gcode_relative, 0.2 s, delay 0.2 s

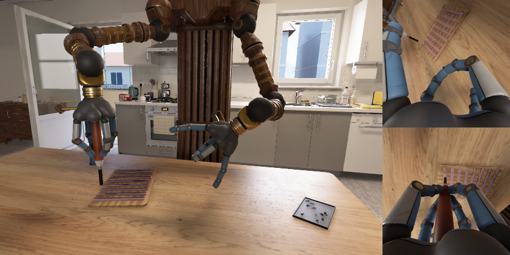R 754 -209 184, -1 3 -100, -88 47 2, 22, tips 0 -25 177, 20 -1 178, 1 17 178, -21 1 178. L 637 90 146, 0 -77 -64, -100 0 0, 0, tips 0 7 162, 126 0 172, 0 -8 162, -126 0 172. Base. Camera 1362 241 408, -96 -21 -20, -22 98 1

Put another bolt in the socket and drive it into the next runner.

T1 G91 G1 X-15.5 Y16.5 Z8.0 A6.7 B1.1 C-2.2 S6.7
